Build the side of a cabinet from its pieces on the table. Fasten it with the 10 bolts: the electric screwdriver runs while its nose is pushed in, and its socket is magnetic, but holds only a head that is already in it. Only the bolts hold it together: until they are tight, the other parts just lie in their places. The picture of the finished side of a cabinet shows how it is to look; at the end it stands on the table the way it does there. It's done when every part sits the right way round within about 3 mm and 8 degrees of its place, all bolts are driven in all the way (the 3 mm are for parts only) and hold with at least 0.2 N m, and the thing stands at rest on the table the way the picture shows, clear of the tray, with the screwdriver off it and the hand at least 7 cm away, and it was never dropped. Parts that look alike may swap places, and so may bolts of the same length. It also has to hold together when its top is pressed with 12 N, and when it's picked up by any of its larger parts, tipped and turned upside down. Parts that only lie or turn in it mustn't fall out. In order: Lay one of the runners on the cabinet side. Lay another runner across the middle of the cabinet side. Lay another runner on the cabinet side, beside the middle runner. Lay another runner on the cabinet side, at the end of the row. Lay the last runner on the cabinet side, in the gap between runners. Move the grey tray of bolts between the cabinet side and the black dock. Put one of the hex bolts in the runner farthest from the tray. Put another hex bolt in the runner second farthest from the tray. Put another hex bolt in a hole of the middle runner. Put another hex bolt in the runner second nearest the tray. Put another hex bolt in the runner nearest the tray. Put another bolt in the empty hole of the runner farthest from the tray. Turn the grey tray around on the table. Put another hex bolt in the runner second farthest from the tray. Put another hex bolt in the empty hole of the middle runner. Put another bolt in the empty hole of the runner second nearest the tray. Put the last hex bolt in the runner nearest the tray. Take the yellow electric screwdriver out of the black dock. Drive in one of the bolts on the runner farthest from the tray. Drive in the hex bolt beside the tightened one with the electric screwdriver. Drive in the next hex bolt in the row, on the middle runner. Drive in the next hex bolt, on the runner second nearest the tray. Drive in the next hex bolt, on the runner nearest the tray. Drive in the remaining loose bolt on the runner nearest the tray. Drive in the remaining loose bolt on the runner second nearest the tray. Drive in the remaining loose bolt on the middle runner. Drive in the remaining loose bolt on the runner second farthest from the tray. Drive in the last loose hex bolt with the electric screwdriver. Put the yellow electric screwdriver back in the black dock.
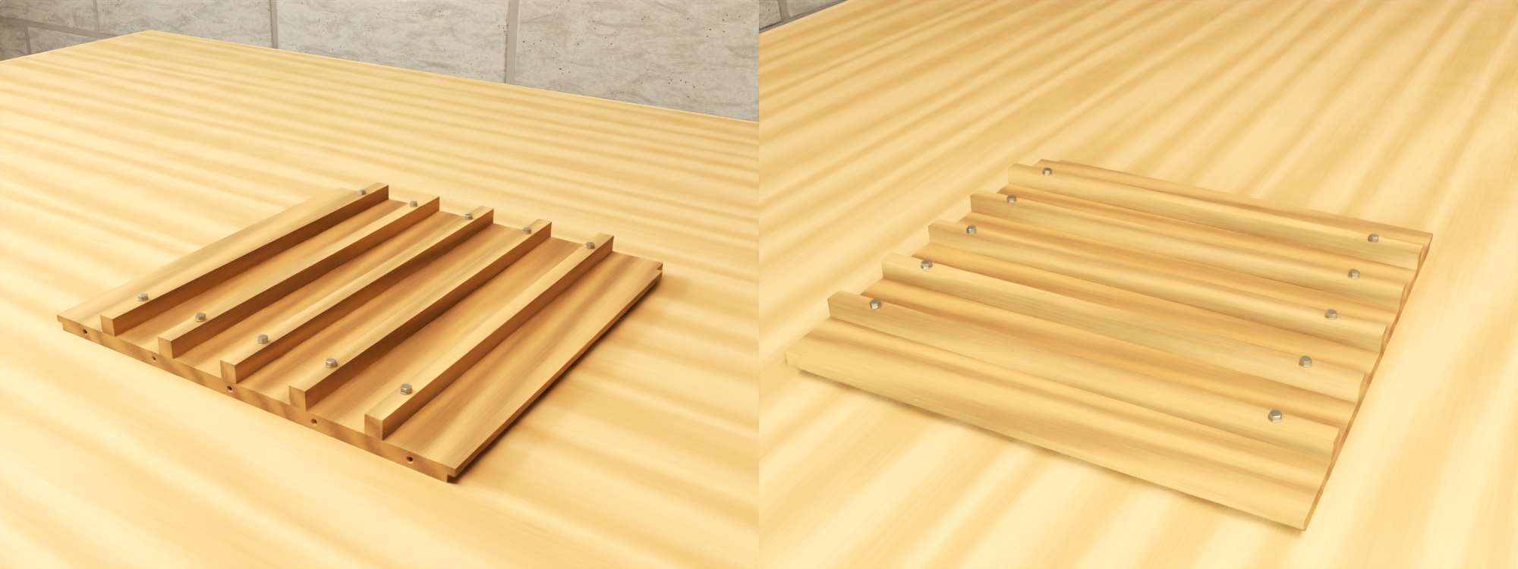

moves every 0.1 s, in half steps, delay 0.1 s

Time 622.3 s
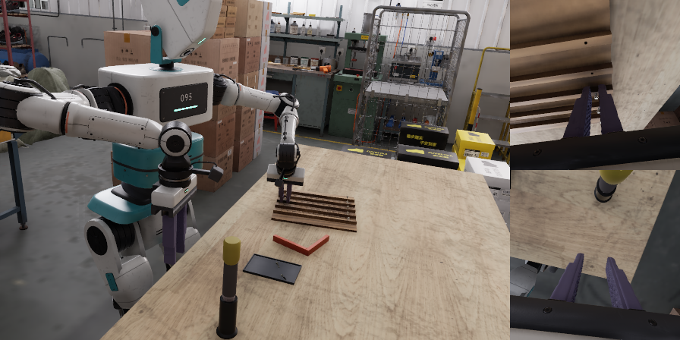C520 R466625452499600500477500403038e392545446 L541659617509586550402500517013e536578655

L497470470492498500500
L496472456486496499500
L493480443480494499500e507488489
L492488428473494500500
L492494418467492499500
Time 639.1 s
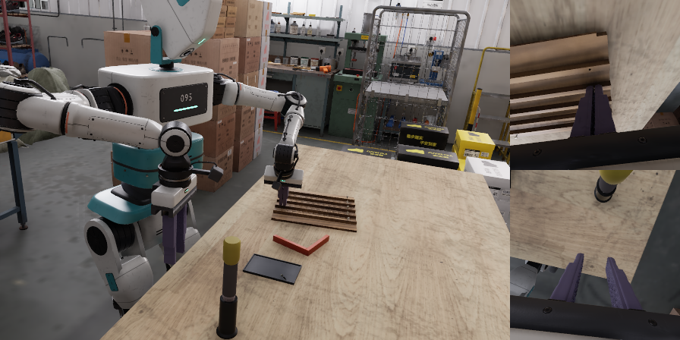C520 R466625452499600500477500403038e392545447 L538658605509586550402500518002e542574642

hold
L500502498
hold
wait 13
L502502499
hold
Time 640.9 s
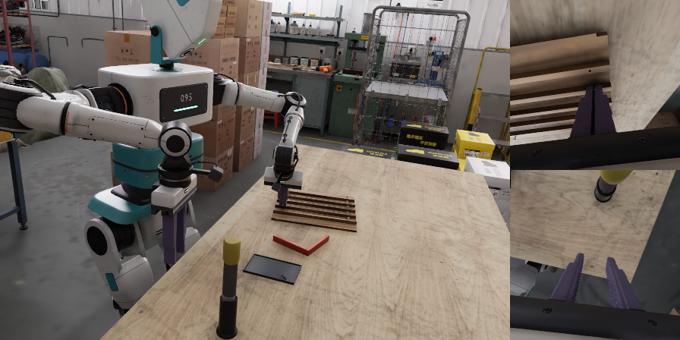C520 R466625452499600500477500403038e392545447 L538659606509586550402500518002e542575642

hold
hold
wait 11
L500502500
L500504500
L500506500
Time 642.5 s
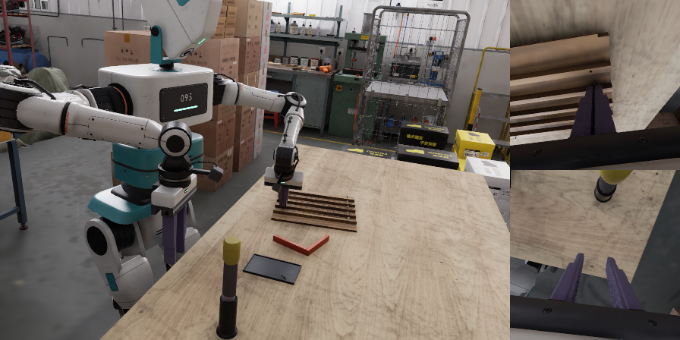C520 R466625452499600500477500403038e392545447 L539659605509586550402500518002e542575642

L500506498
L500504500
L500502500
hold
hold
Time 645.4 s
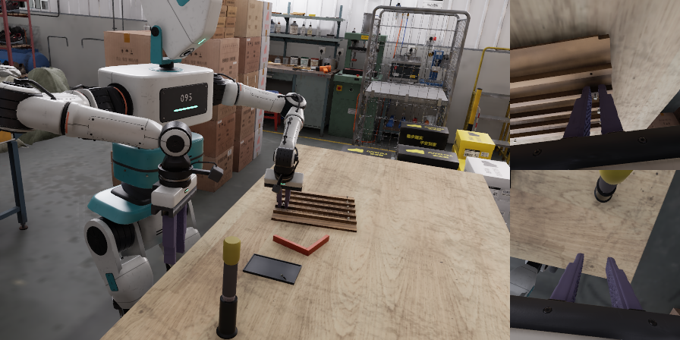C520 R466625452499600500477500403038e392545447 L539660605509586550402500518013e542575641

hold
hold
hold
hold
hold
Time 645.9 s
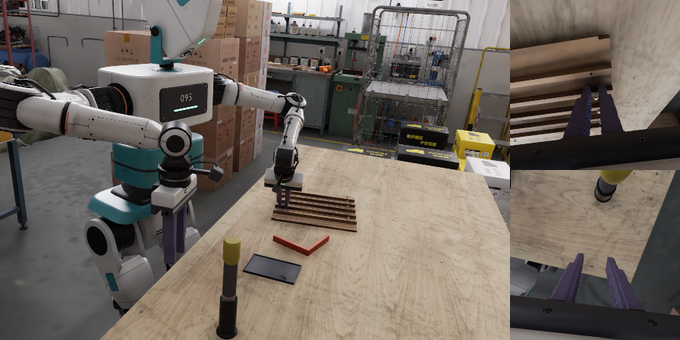C520 R466625452499600500477500403038e392545447 L539660605509586550402500518013e542575641

hold
hold
hold
hold
hold
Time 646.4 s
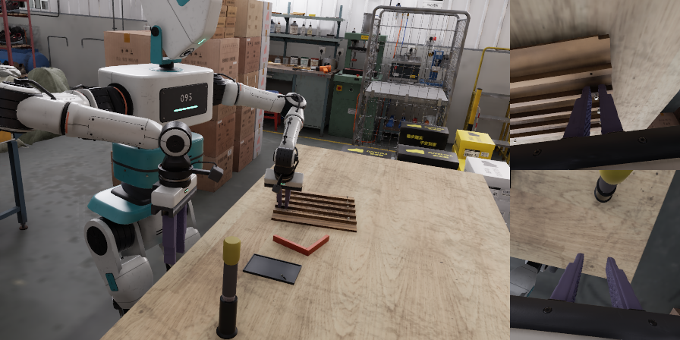C520 R466625452499600500477500403038e392545447 L539660605509586550402500518013e542575641

hold
hold
hold
L500498500
L499492496
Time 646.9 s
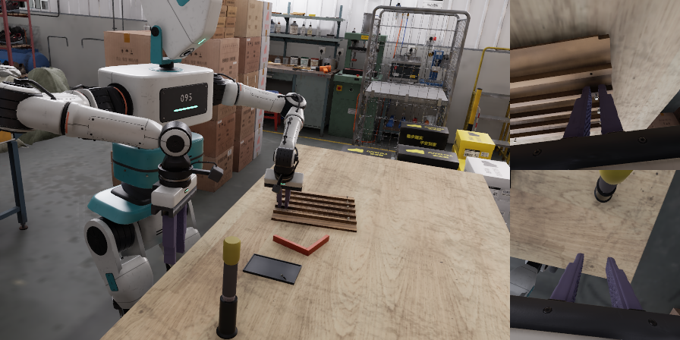C520 R466625452499600500477500403038e392545447 L539660605509586550402500518013e542575641

L496482489
L496472483498500500500
L496470474494498499500
L497472460488494497500
L496478446482490498500
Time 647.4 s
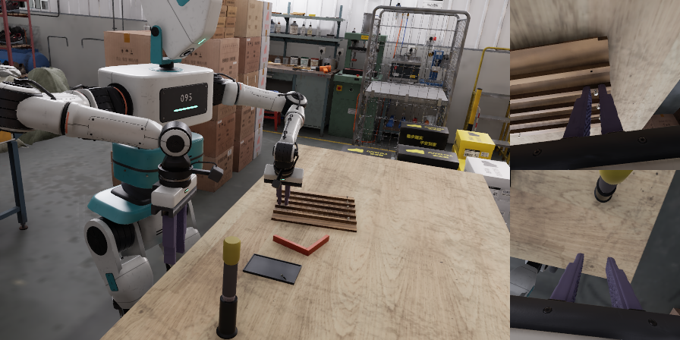C520 R466625452499600500477500403038e392545447 L538655601509587548402501517013e542574640

L493488431476486497500
L493494423470484495500
L494498419468484497500
L495500417468484497500e502500490
L497502415466484496500
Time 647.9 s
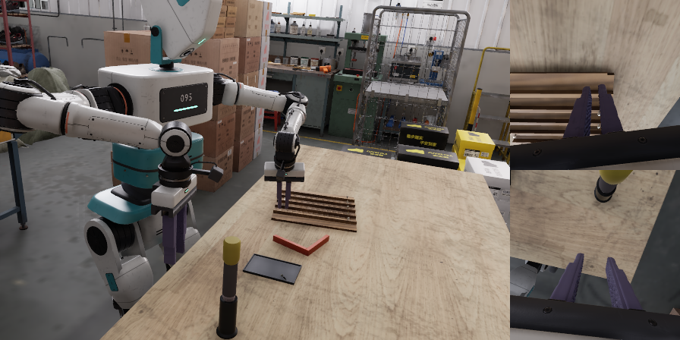C520 R466625452499600500477500403038e392545447 L537651583508596527400507504013e543573637

L497500415466484494500
L497500415466484494500
L497500415466484496500
L497498413466482496500
L497498415466482496500
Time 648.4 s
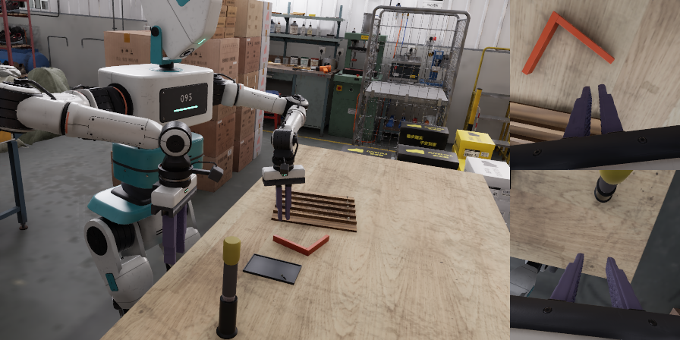C520 R466625452499600500477500403038e392545447 L536652562510599501401510487013e543576634

L497498413466484494500e499514485
L497500415466484494500
L497500417466484494500
L497500417466484494500
L498498418466484494500
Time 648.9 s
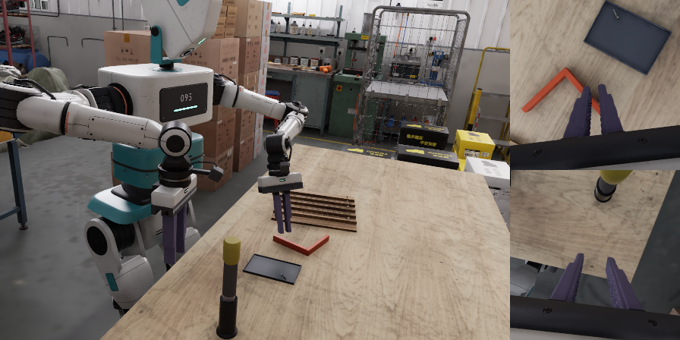C520 R466625452499600500477500403038e392545447 L535651538517595472405507468013e542581628

L500498418466484496500
L498498420466484496500
L498498420466484494500e484540470
L500498420466484494500
L501502424468484495495
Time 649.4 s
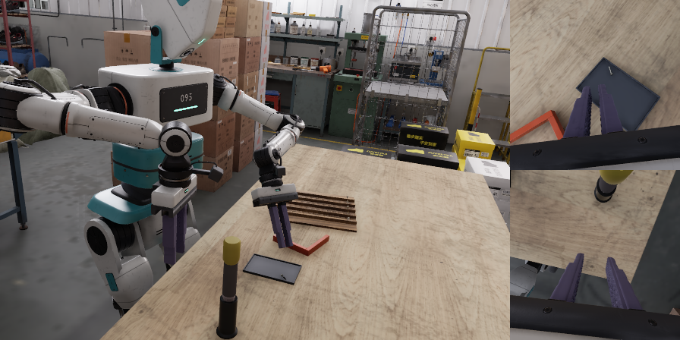C520 R466625452499600500477500403038e392545447 L534651513528579446412498452013e539592620

L500510436472486496500
L499520451479490495500
L501530467486494497500e479532483
L502534484492496498500
L501532496
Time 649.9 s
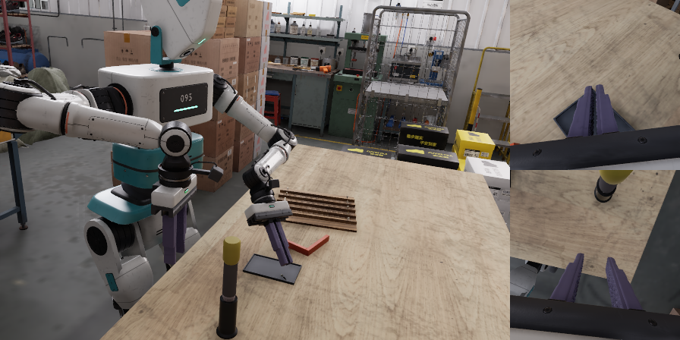C520 R466625452499600500477500403038e392546447 L534655497537565434418489444006e533603613

L498526501
hold
hold
hold
hold
hold
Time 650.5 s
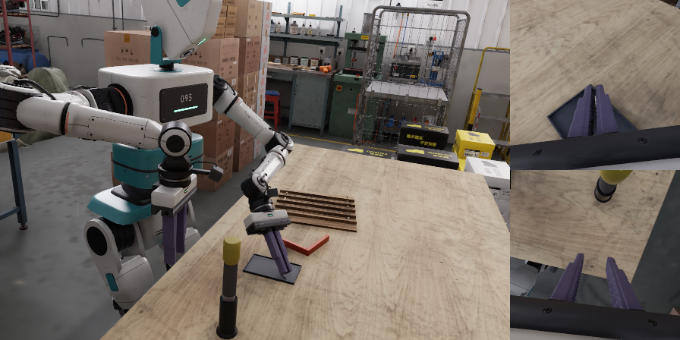C520 R466625452499600500477500403038e392546447 L534660497538564433418489443006e531606613

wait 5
L500502500
L500506500
L500510500
L502512500
L502510500
L500506500
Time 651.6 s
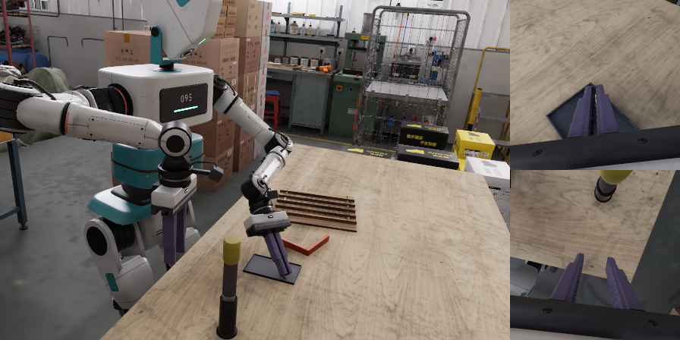C520 R466625452499600500477500403038e392546447 L534661497538564433418489443006e530607613

L500502500
hold
L503500503
L503500503500500498500
L502500500504500493500
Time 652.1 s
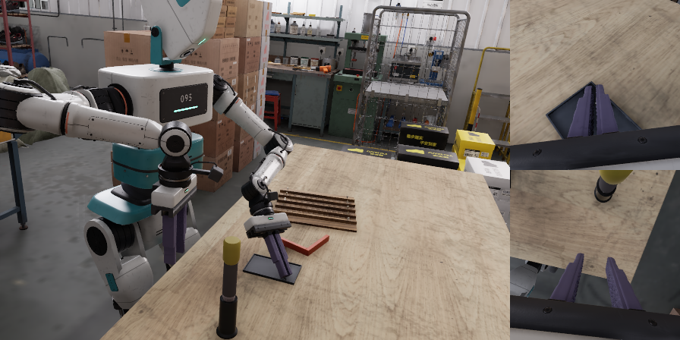C520 R466625452499600500477500403038e392546447 L535662497538564433419489443006e530607613

L498502500509500490500
L499502498509500488500
L499500498507500489500e499494479
L498500500
L500504500
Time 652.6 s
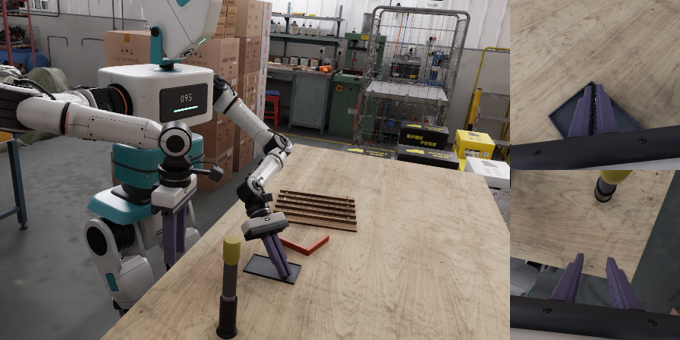C520 R466625452499600500477500403038e392545447 L535663497543564437418499443006e529607609

hold
L500506500
hold
L500508502502500500500
L500500500
hold
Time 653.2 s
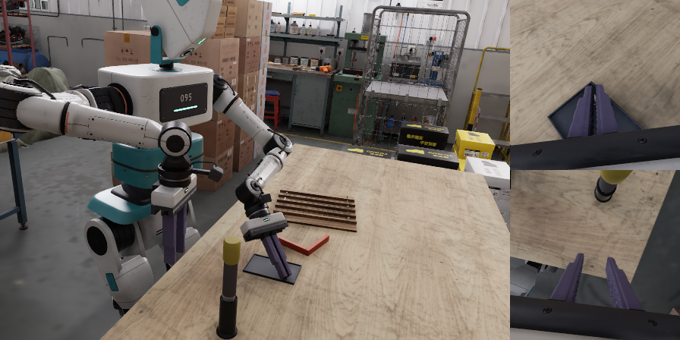C520 R466625452499600500477500403038e392545447 L535663497544564437418500443006e529607609

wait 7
L500502502
L500502502500500500494
hold
hold
hold
hold
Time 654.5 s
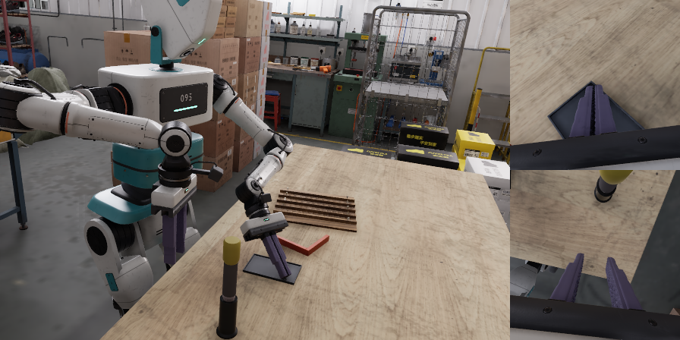C520 R466625452499600500477500403038e392545447 L534663497544564437418500443002e529607609

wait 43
L500500500
L499490504502500500500
L500476508504500501500
L502466519508504502500
L503466531516508504500
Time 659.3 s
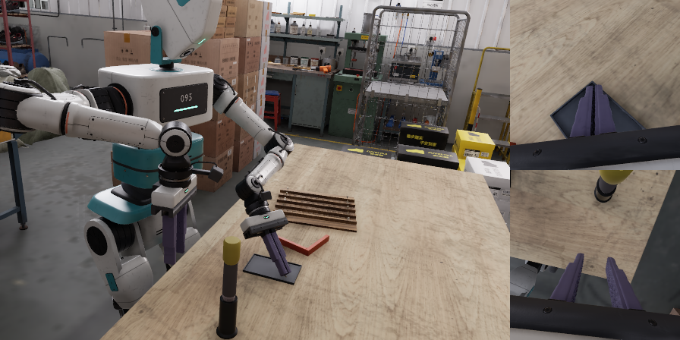C520 R466625452499600500477500403038e392545447 L534660498543565438418500443002e530606610

L501474548521510505500
L499482559528512504500
L499488566532514505500e530448523
L501494568533514508500
L500496570533514508500
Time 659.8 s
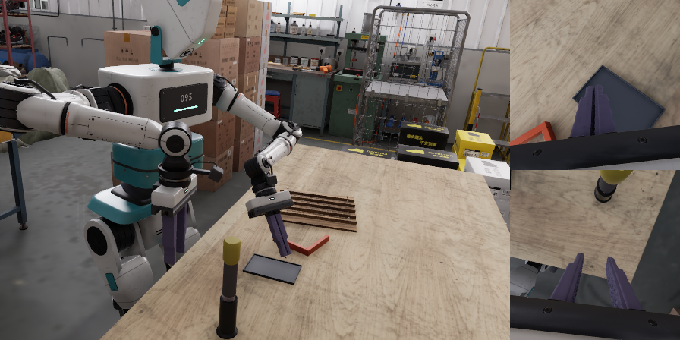C520 R466625452499600500477500403038e392545447 L535654511535579449412508453002e538594615

L500496572533516508500
L500494572533516508500
L500494572533514508500
L500496572533514508500
L502498572533514508500
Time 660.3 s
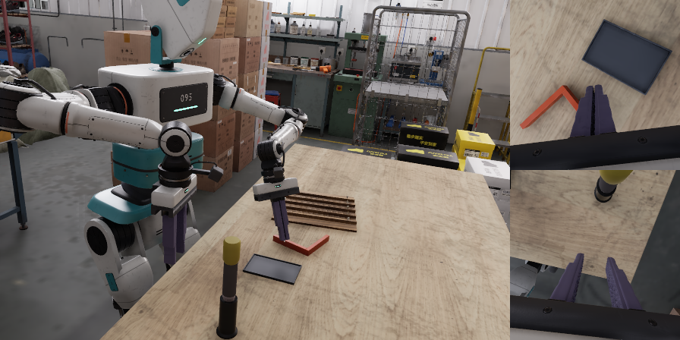C520 R466625452499600500477500403038e392545447 L534652531523593471406514469002e542584621

L501496574534514506500e508470508
L501494574534514506500
L501492574533514508500
L503494575533514508500
L504494573534516506500
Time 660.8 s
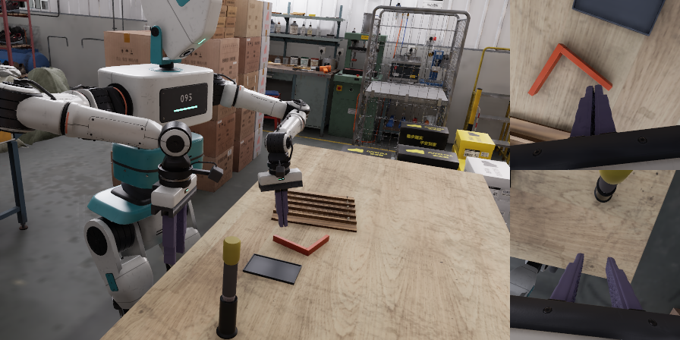C520 R466625452499600500477500403038e392545447 L535651551514599498402514487002e544577625

L504496573534516506500
L502496572531514507500
L501496574531514507500
L502496572534514506500
L502500570534514506500e503482495
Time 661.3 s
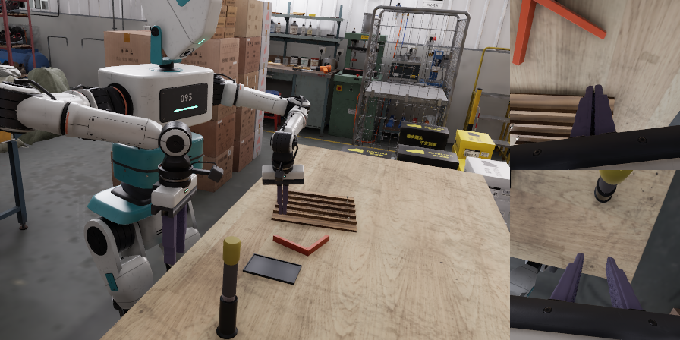C520 R466625452499600500477500403038e392545447 L535650571510596526401509505002e544575627

L504504563529512507500e504472491
L504508552523510505500e504474491
L502516537518508504500e503484488
L500522525512506501500
L501524513
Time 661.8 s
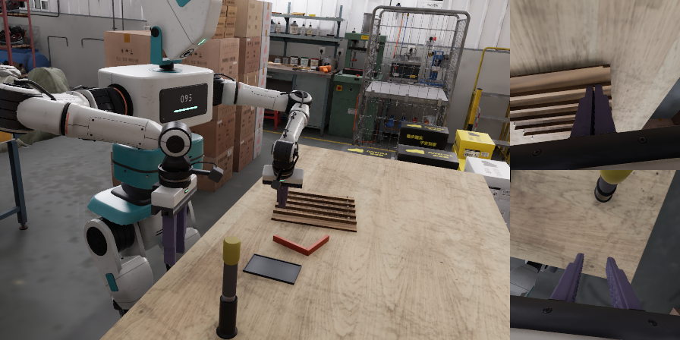C520 R466625452499600500477500403038e392546447 L536652587509587548401501517002e545570624

L501522506
L500512502
L500504500
hold
hold
hold
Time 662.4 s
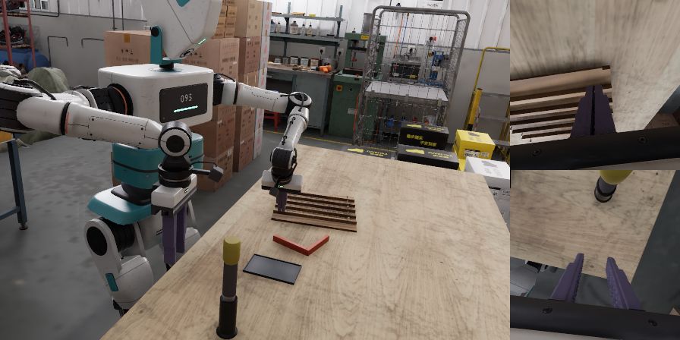C520 R466625452499600500477500403038e392546447 L536656589510586550402501518002e545571624

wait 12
L501502502
L502504511500500502500
L500508518
L501512521
L502514517
L500512508
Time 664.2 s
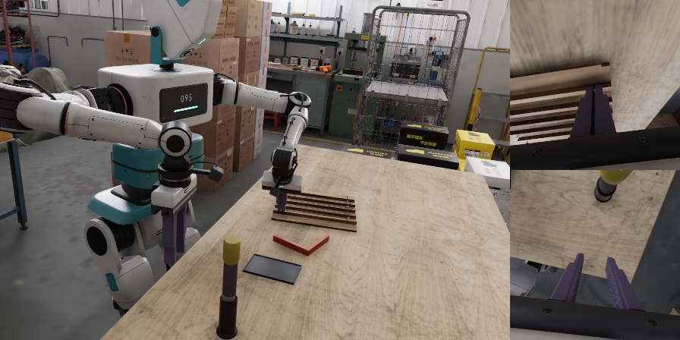C520 R466625452499600500477500403038e392546447 L536658593509586550402500518002e544572627

L499508504
L500504502
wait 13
L502500500
hold
hold
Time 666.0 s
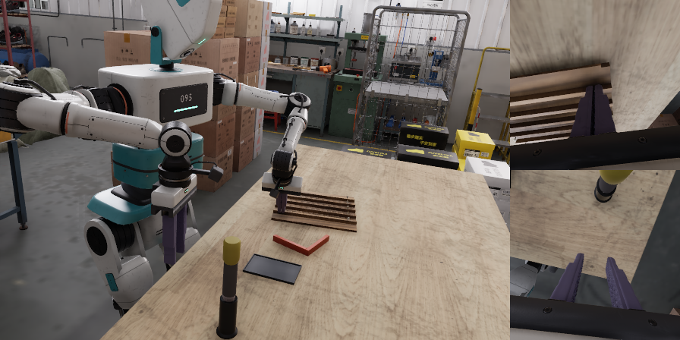C520 R466625452499600500477500403038e392546447 L536659593509586550402500518002e544573628

hold
L500498500
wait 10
L500502500
L500504500
L500506500
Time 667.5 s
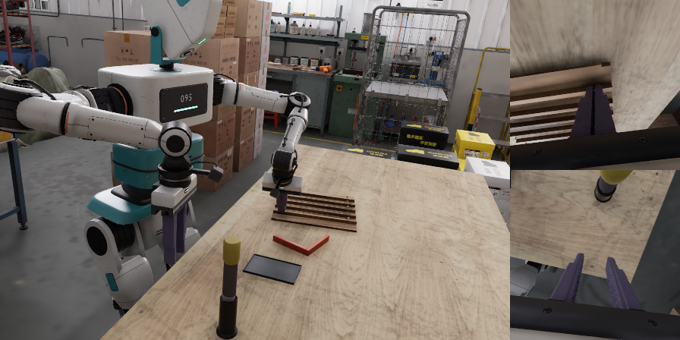C520 R466625452499600500477500403038e392546447 L537659593509586550402500518002e544573628

L500506500
hold
L500504500
hold
hold
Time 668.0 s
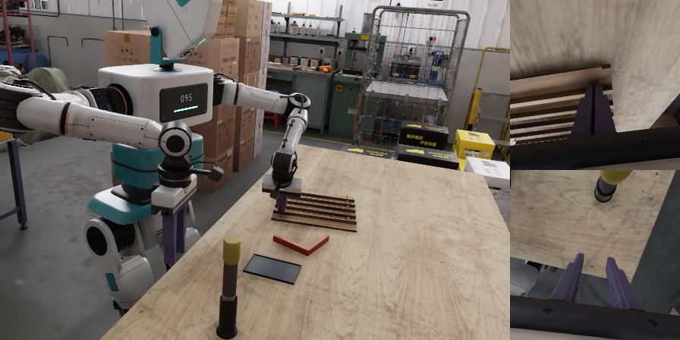C520 R466625452499600500477500403038e392546447 L536660593509586550402500518002e544573628

hold
hold
hold
hold
hold
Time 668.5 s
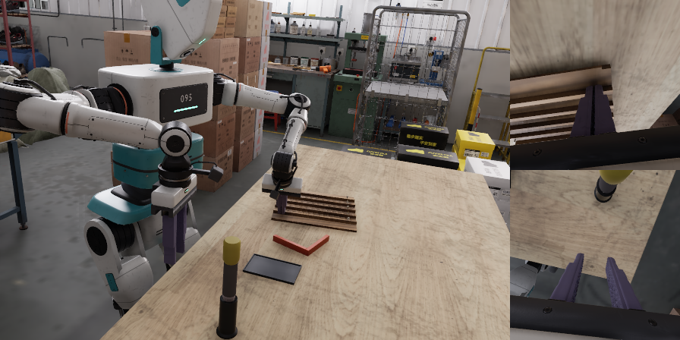C520 R466625452499600500477500403038e392546447 L536660593509586550402500518002e544573628

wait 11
L500500500500500500514
L500500500500500500511
hold
hold
hold
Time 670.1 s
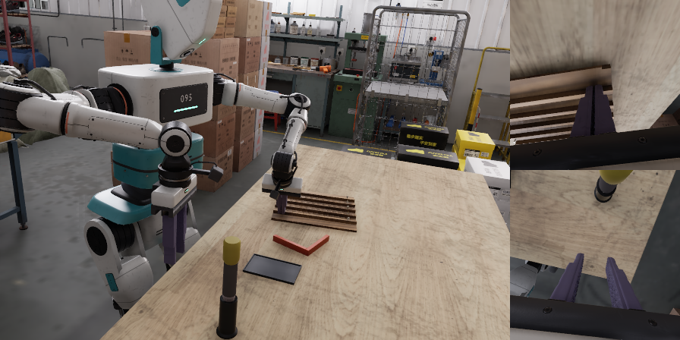C520 R466625452499600500477500403038e392546447 L536660593509586550402500518007e544573628

hold
hold
hold
hold
hold
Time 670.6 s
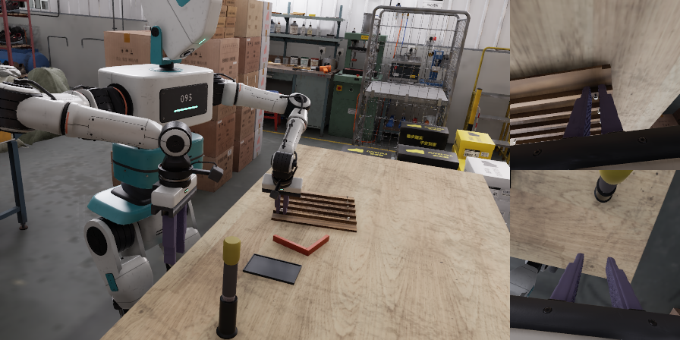C520 R466625452499600500477500403038e392546447 L536660593509586550402500518013e544573628

hold
hold
hold
hold
hold
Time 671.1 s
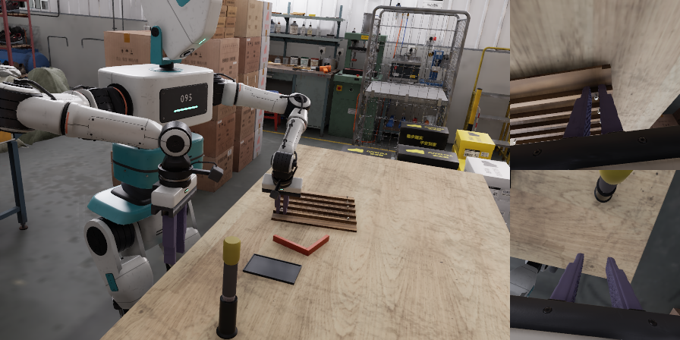C520 R466625452499600500477500403038e392546447 L536660593509586550402500518013e544573628

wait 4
L499494498
L499488494
L498482489
L496476489
L496474489e502482492
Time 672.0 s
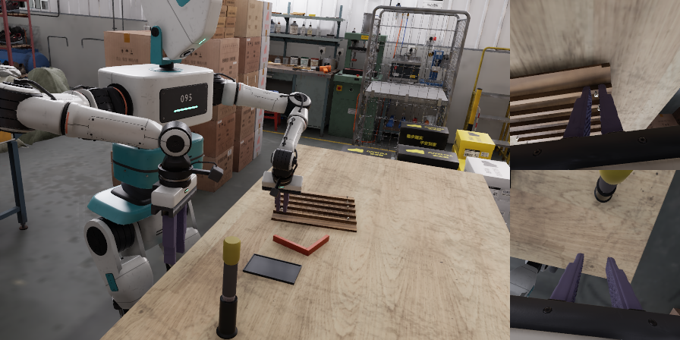C520 R466625452499600500477500403038e392546447 L536657592509586550402500518013e544572627

L498476491
L499482496
L498488500
hold
L500498500
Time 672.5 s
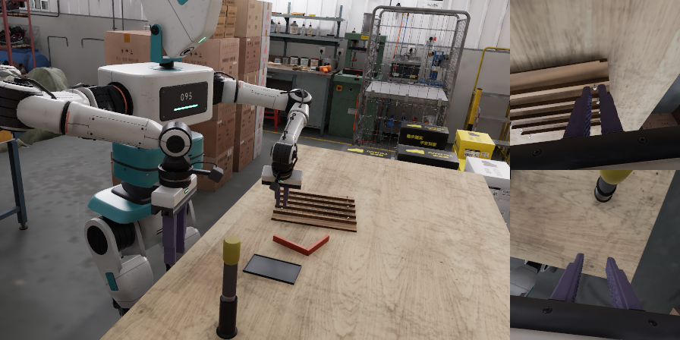C520 R466625452499600500477500403038e393545446 L536652590509586549402500518013e545569626

hold
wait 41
L501498502498500501500
L504488507493498503500
L511478515487496501500
L515466522481496502500
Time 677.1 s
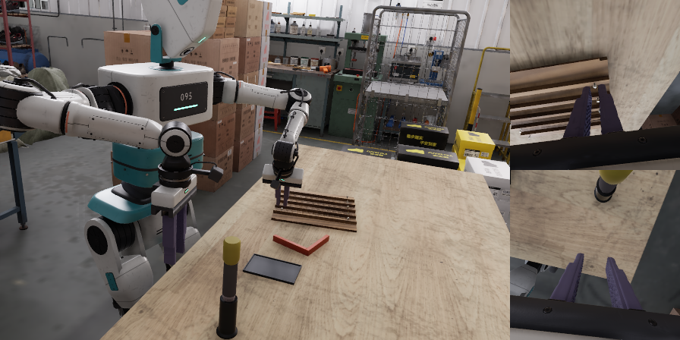C520 R466625452499600500477500403038e392545446 L536651591508588548402499518013e545568629

L520456529477494503500
L523450532472492504500
L525448534470494503500
L524446536470494503500
L524446536470492503500
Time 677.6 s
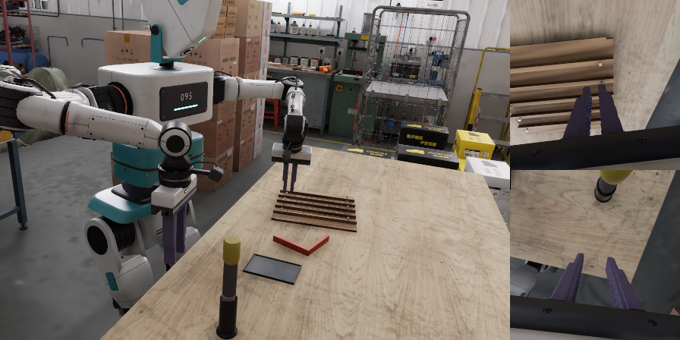C520 R466625452499600500477500403038e392545446 L542639599504596526401501512013e538561655

L523448532472492504500
L520454527476494505500
L517464522483496502500
L512476517489498502500
L506490508494498501500
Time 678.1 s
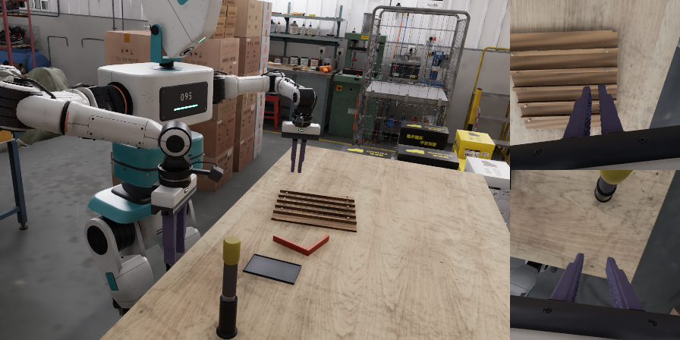C520 R466625452499600500477500403038e392545446 L547626607500600502400500506013e523559677

L501498502
hold
hold
hold
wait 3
R498500500 L501500496 B499500495
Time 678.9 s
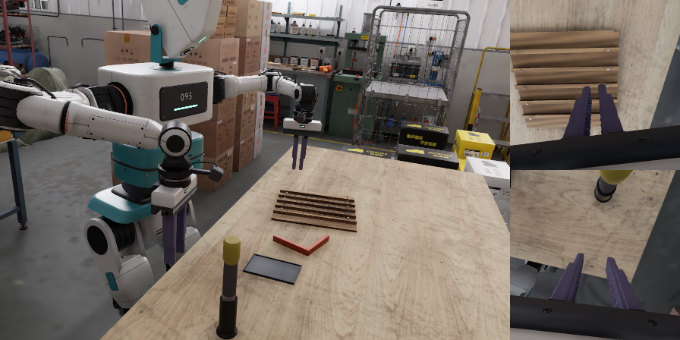C520 R466625452499600500477500403038e392545446 L548624609500600499400500506013e521559679

R489500495500502500500 L503500488500504500500 B498500486
R473500492500506500500 L503500476500506500500 B496500475
R463500490500508500500 L506500464500508500500 B495500464
R457500490500510500500 L505500460500508500500 B493500454
R459500491500510500500 L503498460500510500500 B492501445
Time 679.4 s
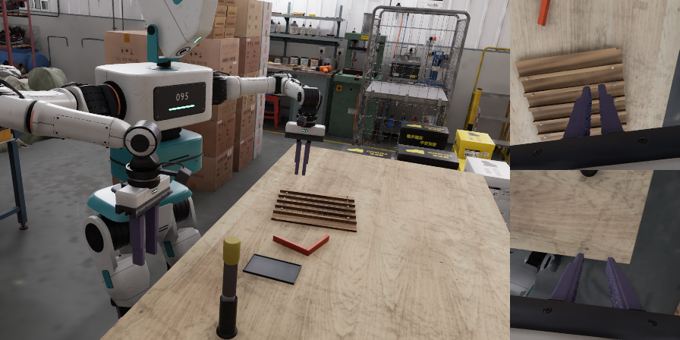C520 R447625449499600500464500407038e377547451 L550624592499600499402499519013e530559668

R462500495500508500500 L500498463500508498500 B491501438
R466500498500506500500 L499500469500506498500 B490501433
R469500499500506500500 L498500473500506500500 B490500428
R475500500500506500500 L497500477500506500500 B489500424
R481500502 L496500483 B489501422
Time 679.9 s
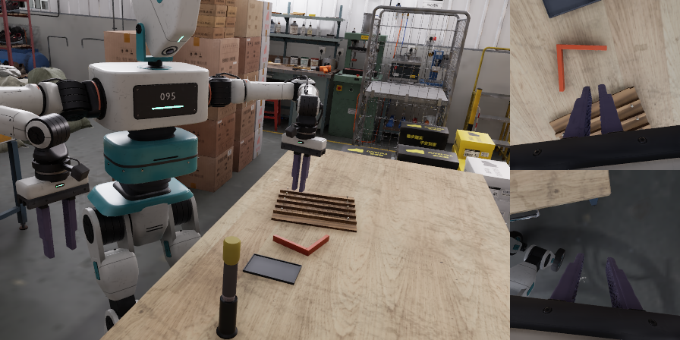C520 R400625452500600500436500423038e334552474 L543624555499600500413499550013e548559634

R487500503500502502500 L496500491498502500500 B489501423
B489501424
R502500499 L501500502 B489501427
R509500498 L504500507 B490501432
R515500495502496500500 L507500512500496500500 B491500438
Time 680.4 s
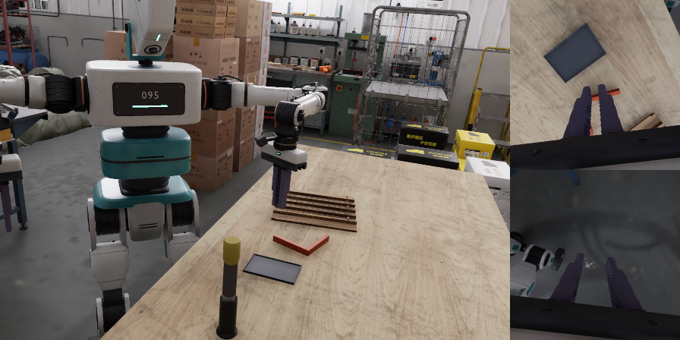C520 R358625469500600500416500446038e301553511 L525624525499600500432500573013e554558597

R521500490500494500500 L510502517500494500500 B492500446
R524500485500494500500 L513500522500494500500 B493500454
R528498484500494500500 L519500525500494500500 B495500463
R533500483500492500500 L522500528500492500500 B497500474
R536502478500492500500 L526502531500492500500 B498500485
